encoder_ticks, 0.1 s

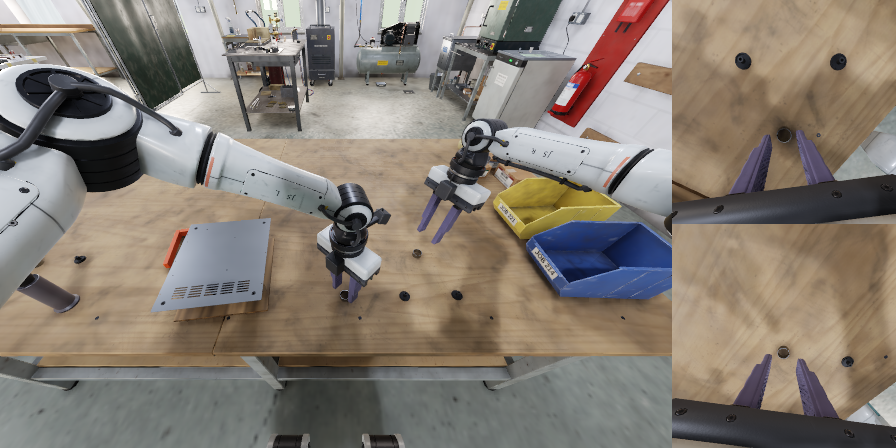R joints 91 37 -100 65 -75 82 -94, 560 -252 87, -9 15 -98, -87 -50 0, 40. L joints 103 1 -122 89 -74 60 34, 420 -22 39, -1 1 -100, -71 -71 0, 40. Torso joints 319. Base. Head 0 45. Camera 151 0 530, 71 0 -71, 0 -100 0
3082,2465,909,2783,1195,2983,980,40,3222,2063,662,3061,1209,2732,2440,40,319,0,0,2048,2048,2561

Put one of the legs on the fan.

3082,2465,909,2783,1195,2983,980,40,3204,2056,650,3052,1193,2715,2445,40,319,0,0,2048,2048,2561
